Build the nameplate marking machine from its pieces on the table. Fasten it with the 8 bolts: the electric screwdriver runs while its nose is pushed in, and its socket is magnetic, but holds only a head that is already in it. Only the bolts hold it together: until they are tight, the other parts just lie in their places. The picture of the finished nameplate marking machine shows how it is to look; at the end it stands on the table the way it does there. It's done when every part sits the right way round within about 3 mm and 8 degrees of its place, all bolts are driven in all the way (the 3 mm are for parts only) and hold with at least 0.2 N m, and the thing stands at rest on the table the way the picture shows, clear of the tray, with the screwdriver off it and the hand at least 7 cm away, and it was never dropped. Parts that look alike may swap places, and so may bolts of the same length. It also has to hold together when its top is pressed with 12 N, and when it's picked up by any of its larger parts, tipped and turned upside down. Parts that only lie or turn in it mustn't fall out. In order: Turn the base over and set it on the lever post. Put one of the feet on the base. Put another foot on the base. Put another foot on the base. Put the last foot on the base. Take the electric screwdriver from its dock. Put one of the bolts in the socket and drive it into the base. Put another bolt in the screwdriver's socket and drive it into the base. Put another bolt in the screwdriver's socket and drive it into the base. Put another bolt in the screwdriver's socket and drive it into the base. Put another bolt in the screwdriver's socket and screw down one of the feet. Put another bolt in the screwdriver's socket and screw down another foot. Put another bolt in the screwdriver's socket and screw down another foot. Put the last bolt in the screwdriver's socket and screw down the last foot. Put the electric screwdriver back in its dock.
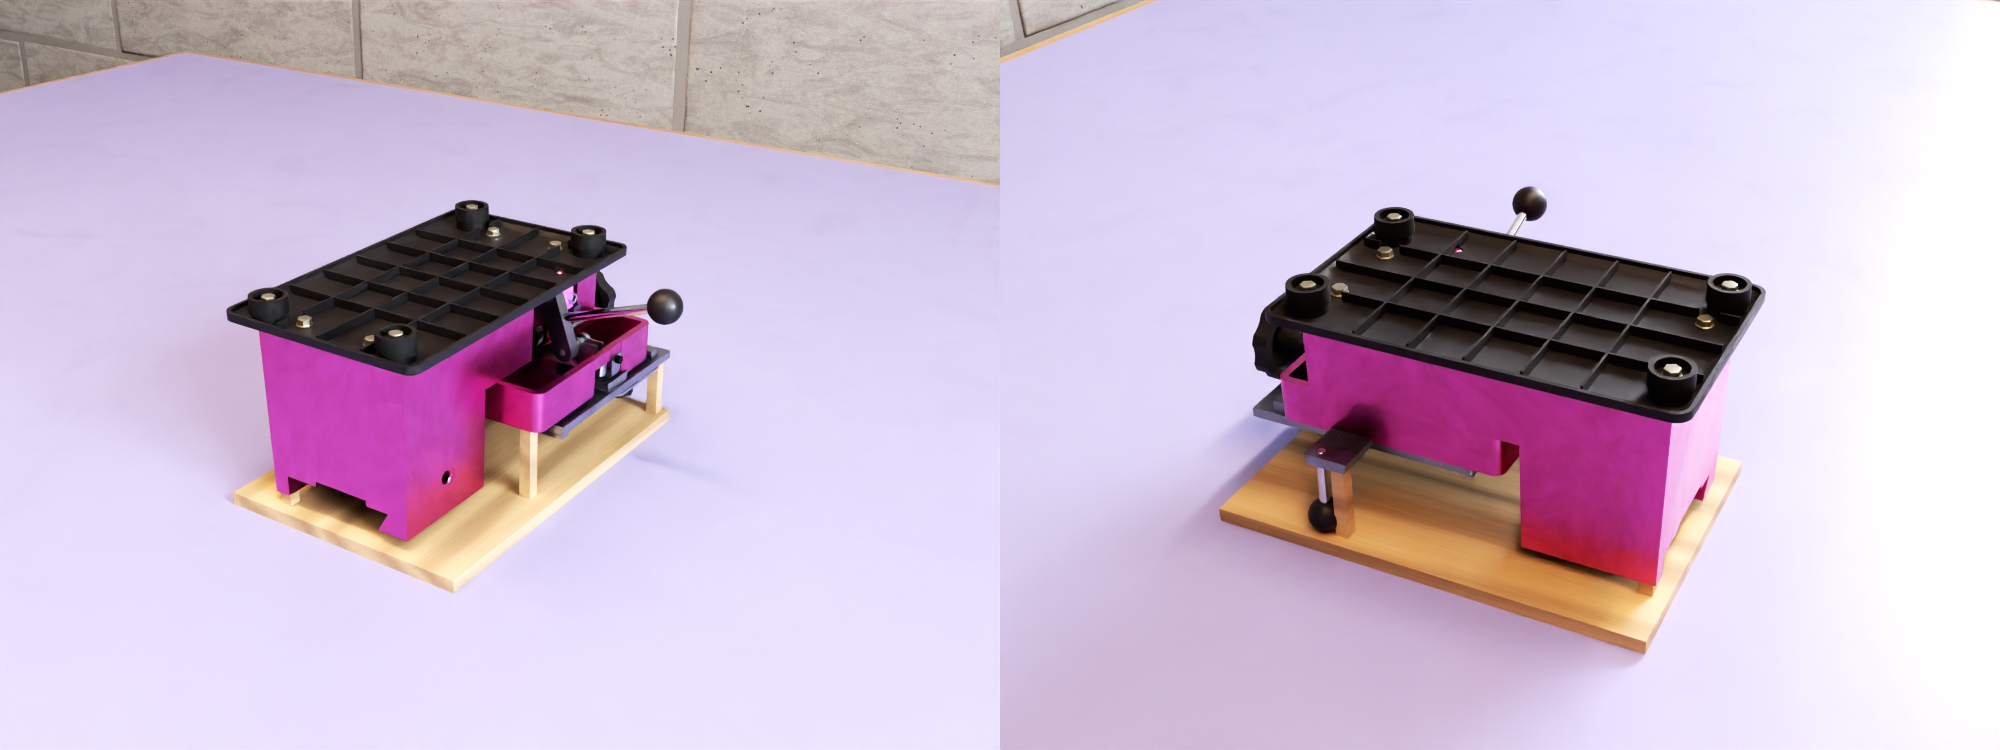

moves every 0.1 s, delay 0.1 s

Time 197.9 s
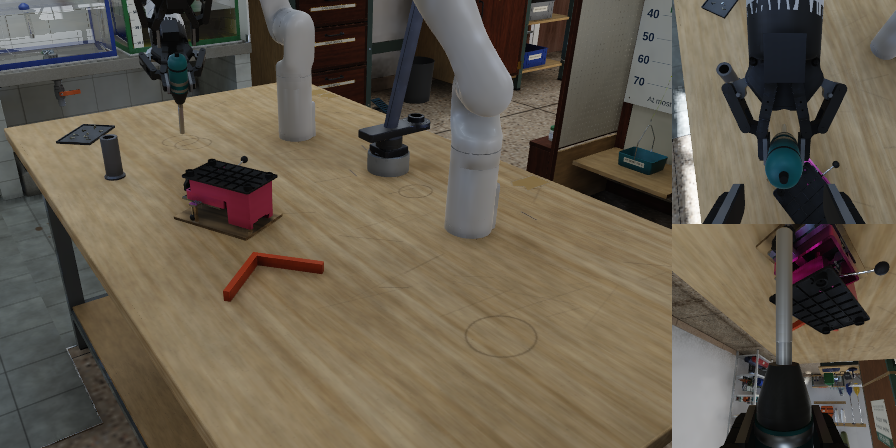C527 R421585561528549417595500532036e439477644 L423560554487593535594500535057e512483527

L498516506
L497515506
L498517506
L498518506
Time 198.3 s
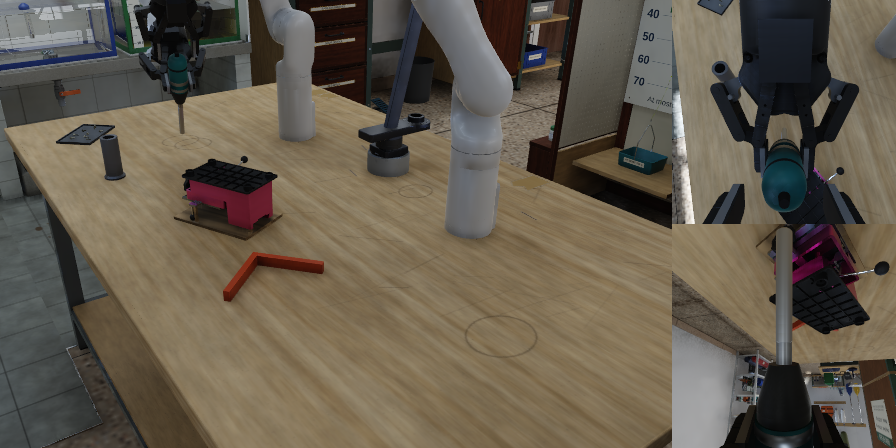C527 R421585561528549417595500532036e439477644 L422567557487593535594500535057e510484527

L498517507
L498514506
L499510504
L499505502
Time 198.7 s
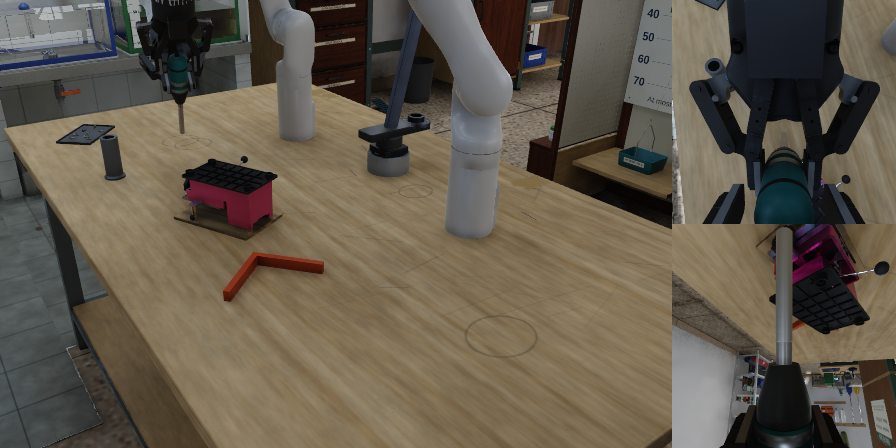C527 R421585561528549417595500532036e439477644 L421574559487593535594500534057e509485528

hold
hold
L500500499500500500460
L500500499500500500460
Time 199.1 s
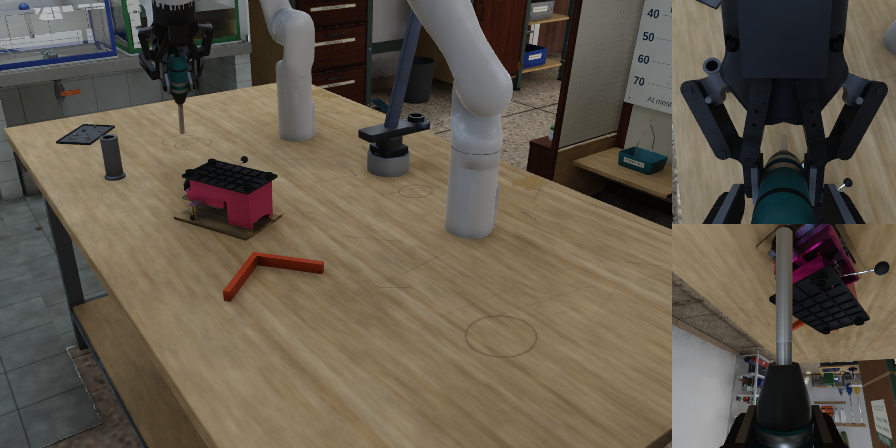C527 R421585561528549417595500532036e439477644 L421575560487593535594500534057e508485528

L499500500500500500460
L500500500500500500460
L500500500500500500490
R501500500 L500500500500500500490
